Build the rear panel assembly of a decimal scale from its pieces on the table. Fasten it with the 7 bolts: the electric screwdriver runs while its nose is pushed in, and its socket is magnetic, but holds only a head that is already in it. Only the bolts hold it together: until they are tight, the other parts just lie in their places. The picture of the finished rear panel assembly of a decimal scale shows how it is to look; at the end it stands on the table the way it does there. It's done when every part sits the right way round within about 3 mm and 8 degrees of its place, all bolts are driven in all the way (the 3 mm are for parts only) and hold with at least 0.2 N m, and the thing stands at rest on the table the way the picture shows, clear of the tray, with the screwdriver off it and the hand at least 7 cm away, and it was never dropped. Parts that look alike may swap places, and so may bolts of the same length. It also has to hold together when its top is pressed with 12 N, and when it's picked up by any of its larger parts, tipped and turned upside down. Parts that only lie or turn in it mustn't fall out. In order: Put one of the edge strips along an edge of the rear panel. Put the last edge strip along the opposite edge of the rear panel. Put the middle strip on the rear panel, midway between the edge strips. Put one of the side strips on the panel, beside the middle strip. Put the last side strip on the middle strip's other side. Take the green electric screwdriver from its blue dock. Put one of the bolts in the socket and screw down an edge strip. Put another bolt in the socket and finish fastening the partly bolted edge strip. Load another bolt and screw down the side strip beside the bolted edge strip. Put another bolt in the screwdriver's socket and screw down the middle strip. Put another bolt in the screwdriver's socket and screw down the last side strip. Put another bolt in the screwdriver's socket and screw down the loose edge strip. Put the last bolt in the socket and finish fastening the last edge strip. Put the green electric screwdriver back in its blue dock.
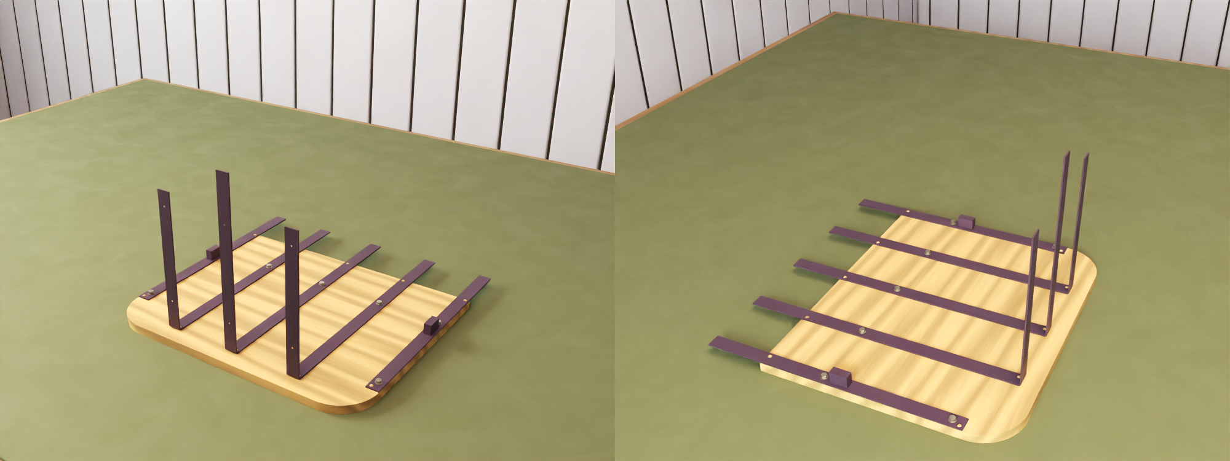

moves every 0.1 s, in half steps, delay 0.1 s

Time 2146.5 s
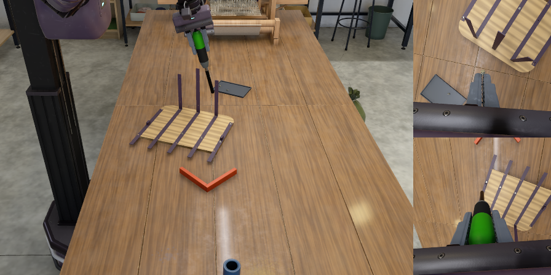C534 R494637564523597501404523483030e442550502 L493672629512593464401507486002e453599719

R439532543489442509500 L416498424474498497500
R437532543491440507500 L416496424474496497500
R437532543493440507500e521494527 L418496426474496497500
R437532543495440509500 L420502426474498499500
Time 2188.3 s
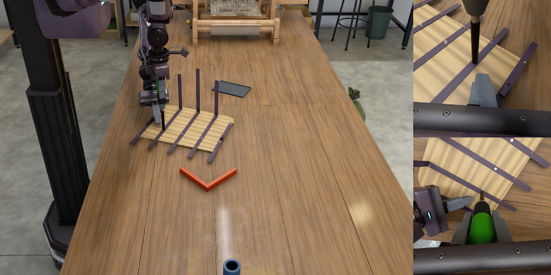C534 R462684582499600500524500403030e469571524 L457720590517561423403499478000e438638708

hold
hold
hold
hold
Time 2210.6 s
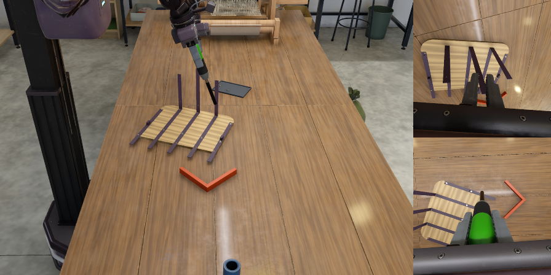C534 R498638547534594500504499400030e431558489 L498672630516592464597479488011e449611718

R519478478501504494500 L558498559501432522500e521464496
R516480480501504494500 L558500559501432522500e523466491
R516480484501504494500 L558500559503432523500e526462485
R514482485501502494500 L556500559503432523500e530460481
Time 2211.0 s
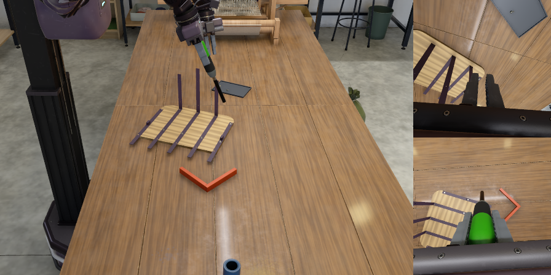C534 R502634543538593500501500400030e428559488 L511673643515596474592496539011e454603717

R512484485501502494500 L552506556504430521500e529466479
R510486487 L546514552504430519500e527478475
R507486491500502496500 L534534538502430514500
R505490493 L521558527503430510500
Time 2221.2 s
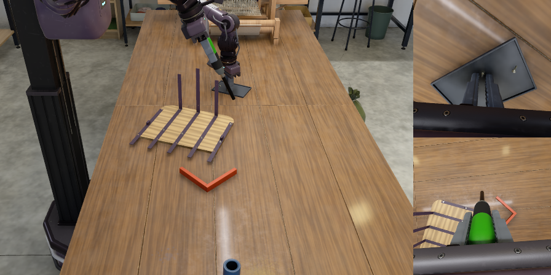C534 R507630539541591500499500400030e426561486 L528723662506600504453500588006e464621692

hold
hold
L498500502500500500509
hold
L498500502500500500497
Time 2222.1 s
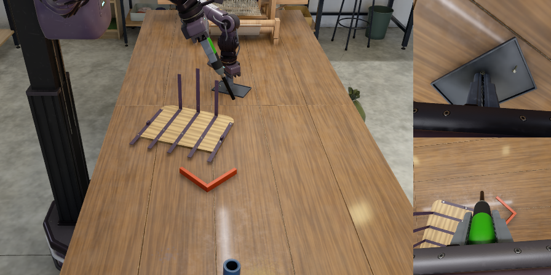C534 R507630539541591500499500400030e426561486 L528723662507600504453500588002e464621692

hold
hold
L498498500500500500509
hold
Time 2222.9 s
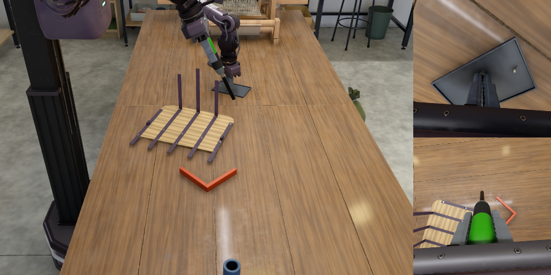C534 R507630539541591500499500400030e426561486 L528723663506600504453499588002e464621691

hold
L496498502500500500500
hold
hold
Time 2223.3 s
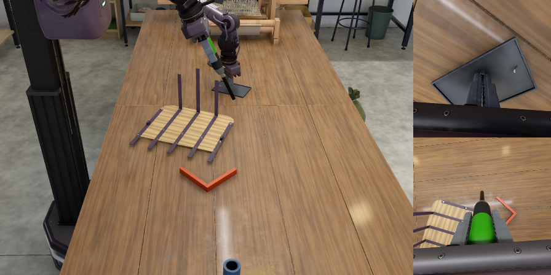C534 R507630539541591500499500400030e426561486 L528723662506600504453500588002e464621692

L498500502
hold
hold
hold
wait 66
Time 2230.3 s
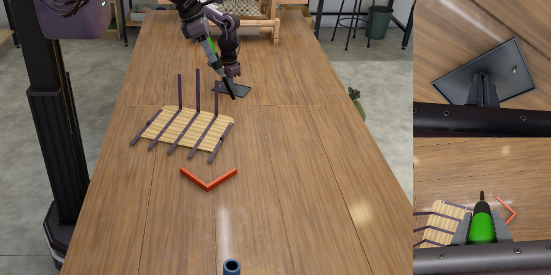C534 R507630539541591500499500400030e426561486 L528723663506600504453500588002e464621691

hold
hold
hold
hold
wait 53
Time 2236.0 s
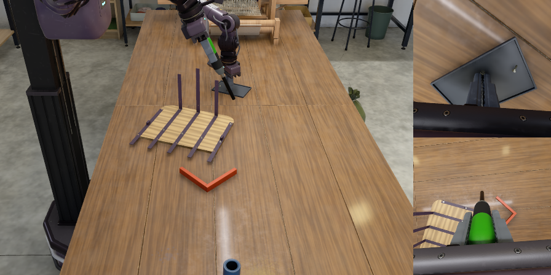C534 R507630539541591500499500400030e426561486 L528723663506600504453500588002e464621691

hold
hold
hold
hold
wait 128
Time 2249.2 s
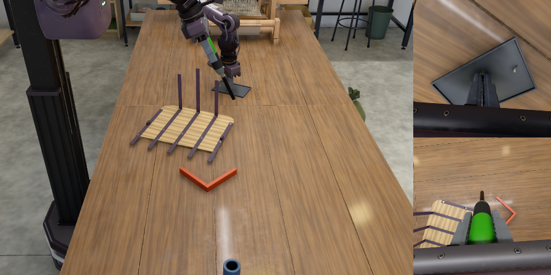C534 R507630539541591500499500400030e426561486 L528723663506600504453500588002e464621691

hold
hold
hold
hold
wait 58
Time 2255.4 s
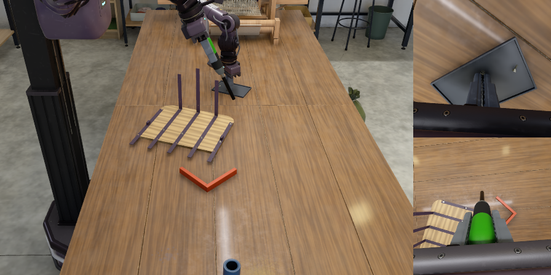C534 R507630539541591500499500400030e426561486 L528723663506600504453500588002e464621691

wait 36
L498496502500500500490
L498484502
L498472502
L498470502
L498474500
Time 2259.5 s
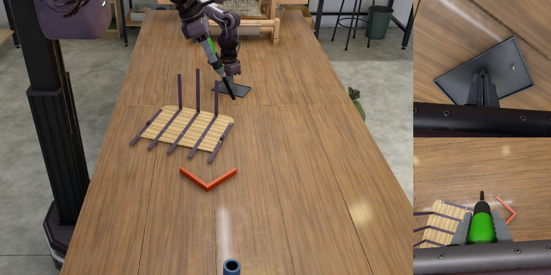C534 R507630539541591500499500400030e426561486 L528719663506600504453499588002e464619694

L498484500
hold
hold
hold
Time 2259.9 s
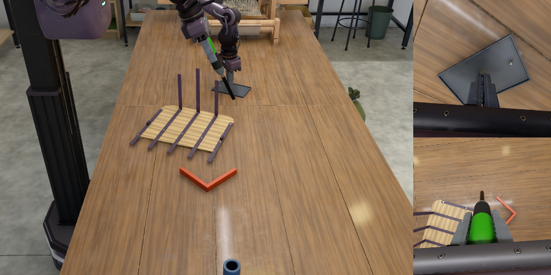C534 R507630539541591500499500400030e426561486 L529717663506600504453499588002e464618694

hold
L496498502
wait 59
B497500500
B486501500
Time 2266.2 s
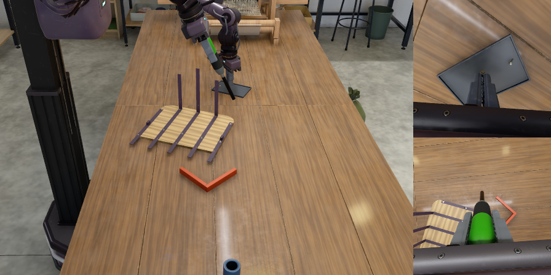C534 R506630539541591500499500400030e426561486 L528717663506600504453499588002e464618694

B472502500
B463503500
B465502500
B477501500
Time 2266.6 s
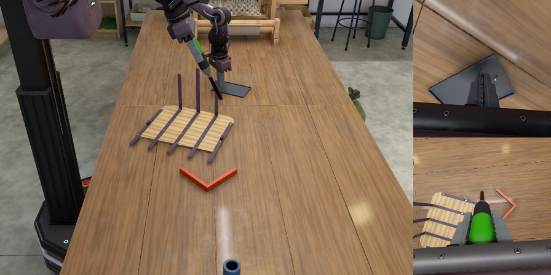C534 R491629540542591500499500400030e411561487 L513716664506600504453500588002e450618696

hold
hold
hold
hold
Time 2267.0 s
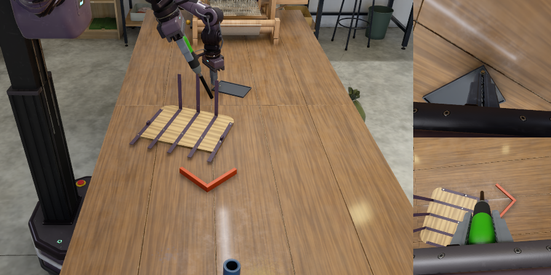C534 R492631540541591500499500400030e411560488 L513718664505600504453499588002e449618694

hold
hold
hold
hold
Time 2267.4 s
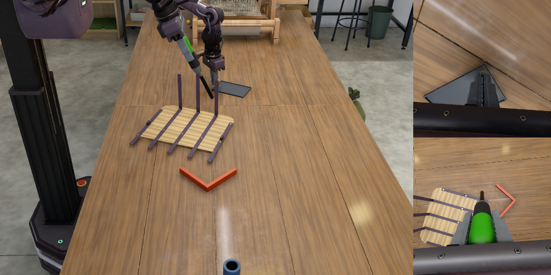C534 R489629540542591500500500400030e410561488 L512716664506600504453500588002e448618696

hold
hold
hold
hold
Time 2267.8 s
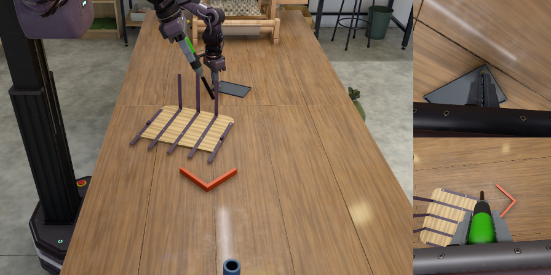C534 R491630540541591500500500400030e410561488 L513717664506600504453499588002e448618695

hold
hold
hold
hold
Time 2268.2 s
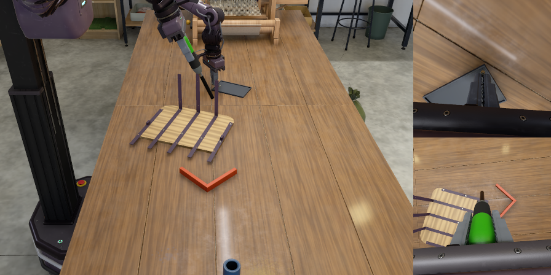C534 R491630540542591500499500400030e410561488 L512717664506600504453499588002e448618695

hold
hold
hold
hold
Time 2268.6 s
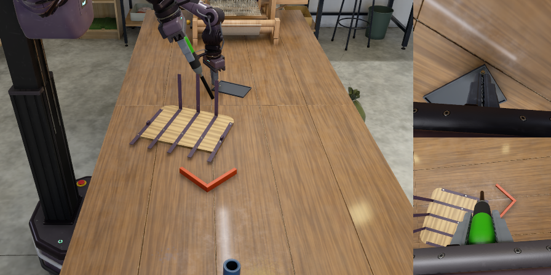C534 R490630540541591500499500400030e410561488 L512717664506600504453499588002e448618695

hold
hold
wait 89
L496490500500508498500
L494474497499522494500
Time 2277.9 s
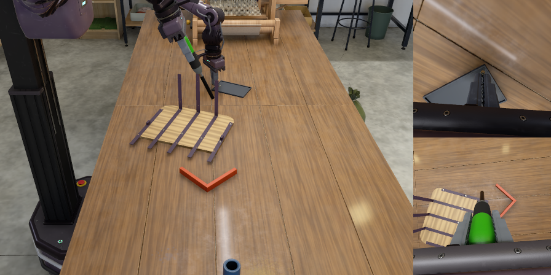C534 R491630540541591500499500400030e410561488 L512717664506600504453499589002e448618696

L495456495499538492500
L493442493497550490500
L493434489498558486500
L491428487498564486500
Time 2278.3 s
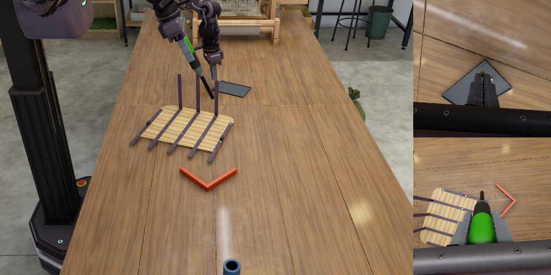C534 R491630540541591500500500400030e410561488 L511706662514599499484503599002e444612707

L491424487498566486500
L491424487498568486500e481458538
L491426487498568486500
L491426487498566486500
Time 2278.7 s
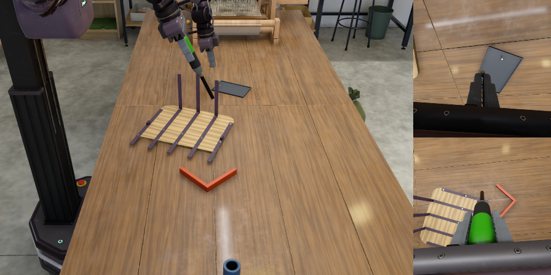C534 R491630540542591500499500400030e410560488 L510690659522597488535504594002e439604716

L486430484498566484500
L480438478500566480500
L471456468503564476500
L461476457505562472500
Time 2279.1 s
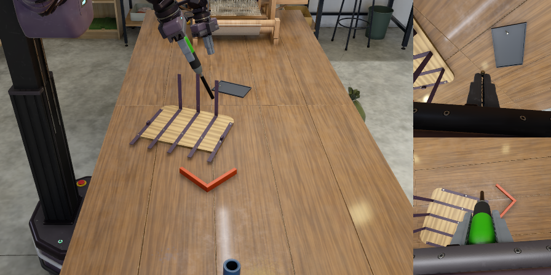C534 R491630540541591500500500400030e410560488 L507676654526593475576496565002e434599723

L454490448505562470500
L450496446506560468500e482498516
L448496444506560466500
L448496444506560466500
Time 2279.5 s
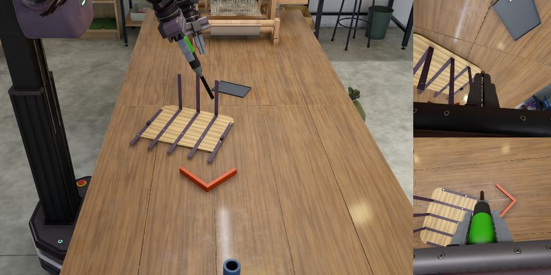C534 R490630540541591500499500400030e410562488 L497674643533588466594473523002e429599727

R498494502 L446496443508558467500
L446496443508556463500
R493502509500496500500 L448496444511554459500
R483510526498490504500 L448496444513552457500
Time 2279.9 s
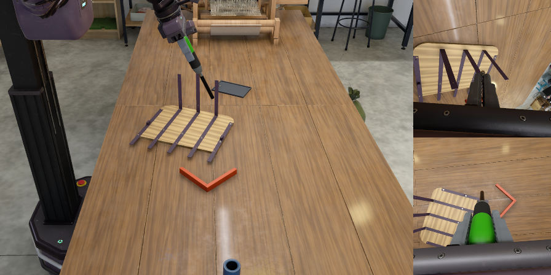C534 R490630540541591500500500400030e410561488 L485673630539580455583448480002e426601728

R475518541495484507500 L448496444513550455500
R468524553495478511500e532476522 L448496446513550453500e498512498
R463528562494474513500 L448496446513550453500
R460530570494472513500 L448496444511550453500
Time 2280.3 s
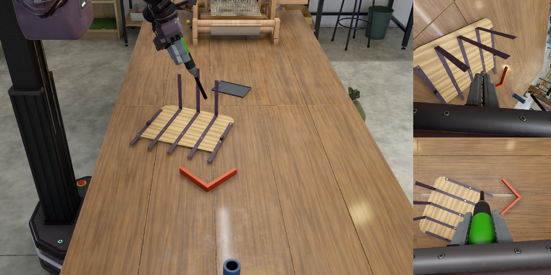C534 R485635550535594502514497401030e417557492 L474672617546571446547430447002e426604727

R455534573494470513500 L450502448513548453500
R455534575494468513500 L455510455516546449500
R455536573494468515500e556480555 L466528464516544448500
R455534573494470515500 L479548475518540446500
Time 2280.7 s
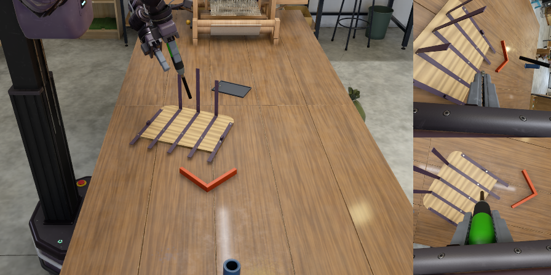C534 R476643566523597504537495407030e428553502 L464675606548560436498428430002e427611725

R455534573494470515500 L488560484519536442500e511546471
R455534571494470515500 L489566489519534440500
R458530568494470513500 L489566489519532442500
R459528562495472511500 L489564487519530444500
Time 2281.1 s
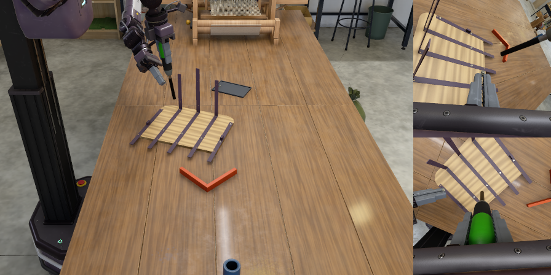C534 R466651582510599503558497419030e440552517 L461688602553548430451450429002e429621718

R463526556495476511500 L489560487516530448500
R466524550497478512500e533504562 L489554489515528453500
R475524541497482508500 L491546491515522459500e493536475
R483528526497488506500 L491540493512518465500
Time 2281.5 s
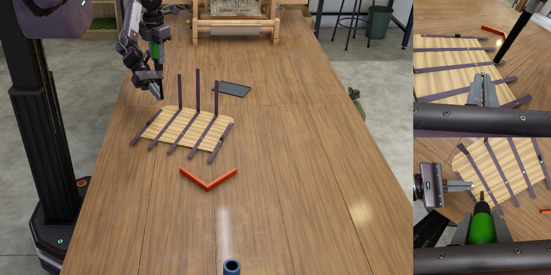C534 R459658594501600501572500431030e447553530 L460701600553536423423483439002e429630711

R488530513500494504500 L491536495509514475500
R494528503 L495532495506510487500
R498520500 L496524498503504494500
L498510498
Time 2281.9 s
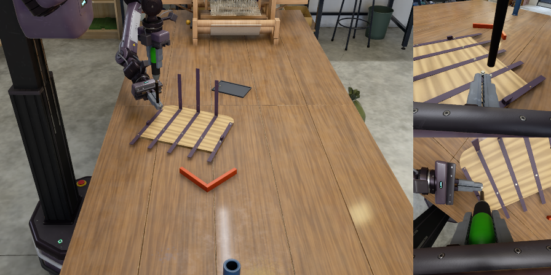C534 R458664597499600500575501434030e450557534 L459709599551532420416499446002e428635707

hold
hold
L498500502
hold
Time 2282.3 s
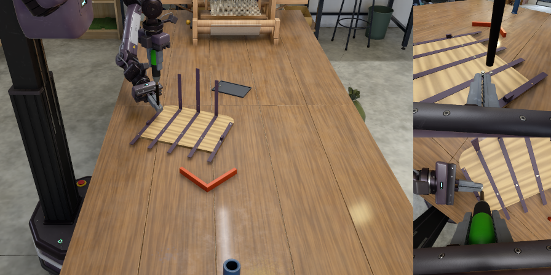C534 R458665597499600500575501434030e451557534 L459710599551532420416499446002e428635707

R498498498
hold
hold
hold
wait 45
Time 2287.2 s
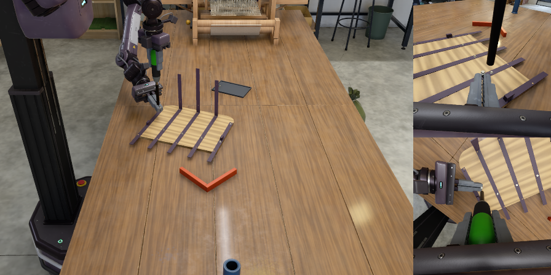C534 R458665597499600500575501434030e450557534 L459710599551532420416499446002e428635707

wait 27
R500500502
R501506506
R503508508
R505508509
R504504504
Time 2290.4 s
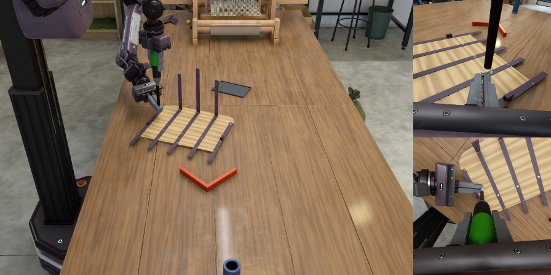C534 R459667598499600500575501434030e452558536 L459710599551532420416499446002e428635707

L498498498
R498498500
hold
L498498500
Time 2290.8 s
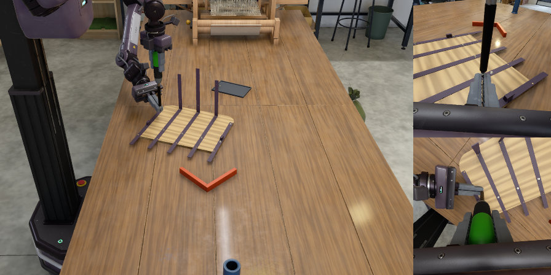C534 R459668599499600500575501434030e452559536 L459710599551532420416499446002e428635707

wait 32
R498498498
R498502498
R498506498500506500500
R496504498500520500500
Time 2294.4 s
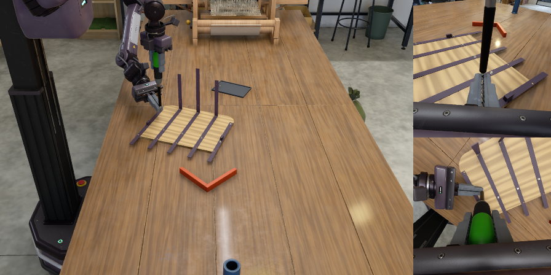C534 R459668599499600500574501432030e452559536 L459710599551532420416499446002e428635707

R496500500500532500500
R496498500500538500500
R498496500500538500500
R498496500500536500500
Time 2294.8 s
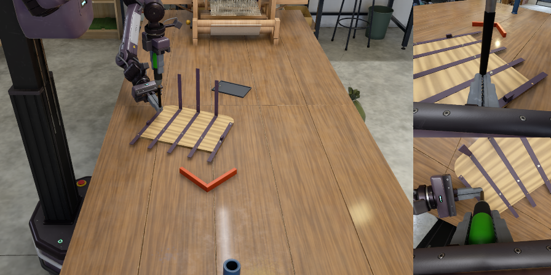C534 R459669599499600500553500415030e453562535 L459710599551532420416499446001e428635707

R498498500500536500500e502504500
R498498500500538500500
R496496500500538500500
R496498502500536500500
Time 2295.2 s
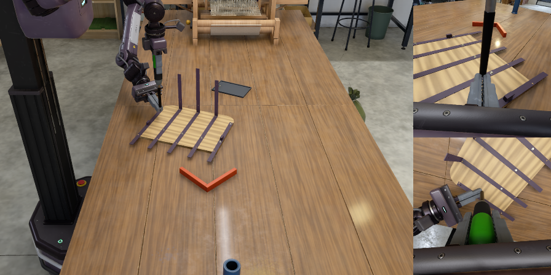C534 R459669599499600500527500404030e453563535 L459710599551532420416499446001e428635707

R496498502500536500500
R498498500502538500500
R498496500502538500500
R498496500502536500500
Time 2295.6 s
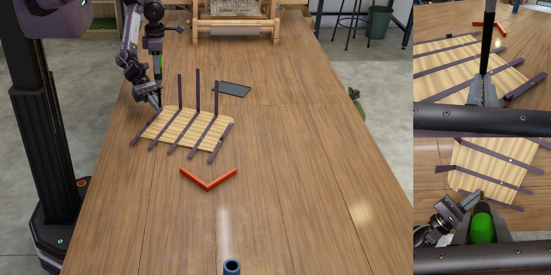C534 R459669599499600500498500400030e454565534 L459710599551532420416499446001e428635707

R498498500502536500500
R498498500502536500500e500504500
R498496500500526500500
R496496500500496500500
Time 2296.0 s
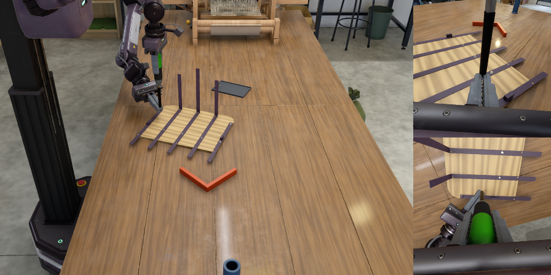C534 R459669599499600500473500404030e454566534 L459710599551532420416499446002e428635707

R496498500502476500500
hold
hold
hold
